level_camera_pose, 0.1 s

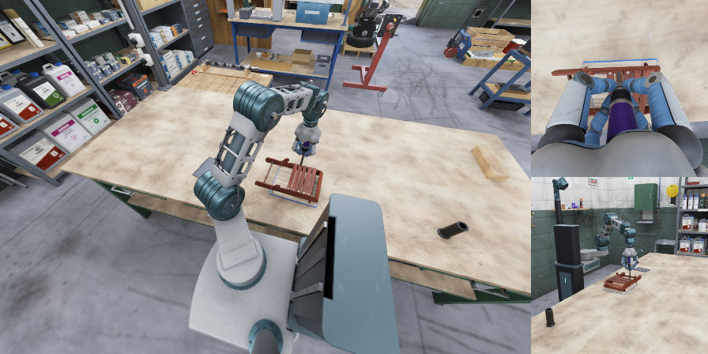R 182 603 590, 3 100 1, 41 0 -91, 20, tips 0 -19 155, 19 0 155, 0 20 155, -19 0 154. Base. Head -75 54. Camera 773, 0 81 59, 100 0 0
R546651398503600501541500409020t500500500i500500500m500500500r500500500 B500500500 E500500

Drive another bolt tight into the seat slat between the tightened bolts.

R546652398502600501541500409005t501524486i462491472m505468478r533491477
